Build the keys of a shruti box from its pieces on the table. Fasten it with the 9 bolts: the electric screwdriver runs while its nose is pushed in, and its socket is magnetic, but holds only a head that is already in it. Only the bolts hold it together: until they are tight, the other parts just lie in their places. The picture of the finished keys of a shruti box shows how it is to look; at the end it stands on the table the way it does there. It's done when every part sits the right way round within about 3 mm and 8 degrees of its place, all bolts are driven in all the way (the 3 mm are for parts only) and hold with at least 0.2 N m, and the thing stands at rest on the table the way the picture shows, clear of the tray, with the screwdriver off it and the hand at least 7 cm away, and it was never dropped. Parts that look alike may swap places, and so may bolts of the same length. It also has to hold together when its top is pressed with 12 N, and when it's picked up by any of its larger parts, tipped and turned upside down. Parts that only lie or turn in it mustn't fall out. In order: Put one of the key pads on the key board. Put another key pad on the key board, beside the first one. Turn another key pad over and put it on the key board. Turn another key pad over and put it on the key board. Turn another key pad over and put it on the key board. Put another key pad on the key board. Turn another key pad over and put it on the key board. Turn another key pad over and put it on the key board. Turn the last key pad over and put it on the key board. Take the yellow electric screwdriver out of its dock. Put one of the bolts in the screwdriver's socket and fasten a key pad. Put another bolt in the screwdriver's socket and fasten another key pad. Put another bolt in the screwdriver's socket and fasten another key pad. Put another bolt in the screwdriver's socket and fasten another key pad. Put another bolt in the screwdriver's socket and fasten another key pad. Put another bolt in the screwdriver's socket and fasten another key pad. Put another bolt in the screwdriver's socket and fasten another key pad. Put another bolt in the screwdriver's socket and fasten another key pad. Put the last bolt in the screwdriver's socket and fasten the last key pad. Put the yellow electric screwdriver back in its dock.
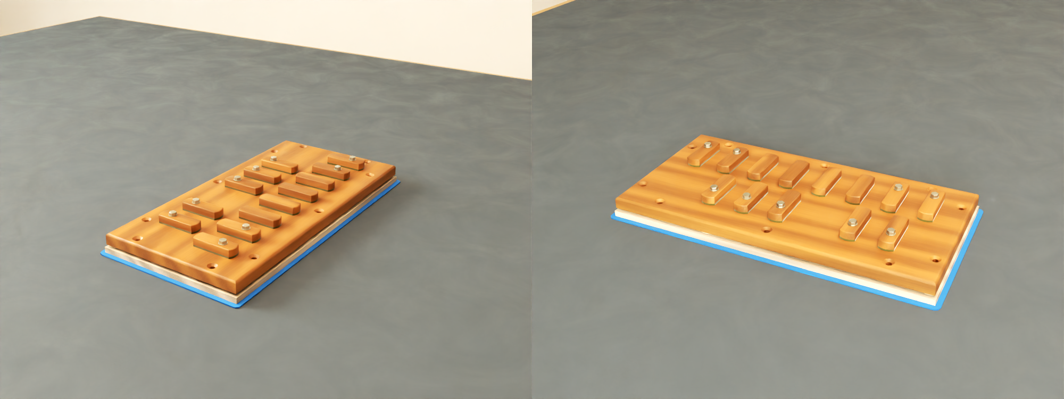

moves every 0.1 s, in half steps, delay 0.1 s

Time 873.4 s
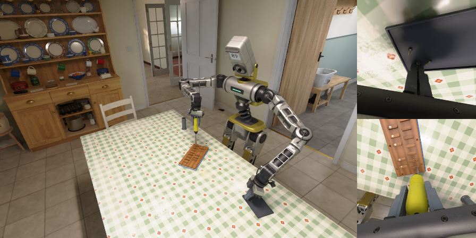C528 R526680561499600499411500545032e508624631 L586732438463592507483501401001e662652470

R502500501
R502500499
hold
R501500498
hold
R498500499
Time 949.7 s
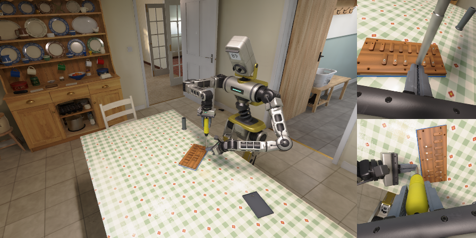C528 R541665529500600498409501541032e515616597 L541712529435552555564499577001e647672481

R502500501500514500500
R501500502500514500500
R499500502500514500500
R499500502500516500500
R496500501500516500500
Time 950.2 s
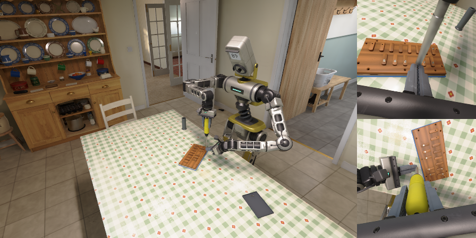C528 R541665529500600499415500553032e515616596 L541712529435551556564499577001e647672481

R498498499500504500500
R500498500500482500500
R502498499499464502500
R502498499499456502500
R501500498500464500500
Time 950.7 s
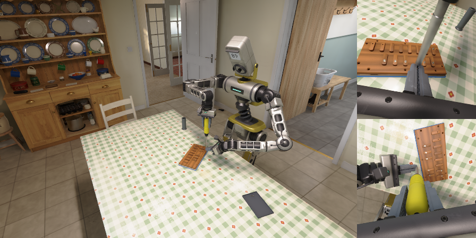C528 R541665529500600498409500541032e515616596 L541712529434551555564499577001e647672481

R501502498500488500500 L502500501
R501502498499504502500
hold
hold
R500498500498502499500
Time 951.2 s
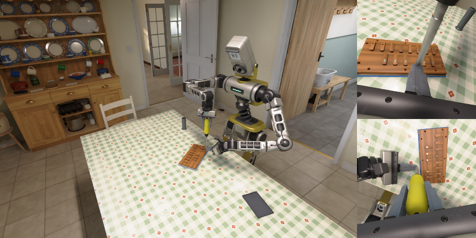C528 R541665528500600499406500533032e516616596 L541712529434551555564499577000e647672481

R500498500
hold
hold
hold
hold
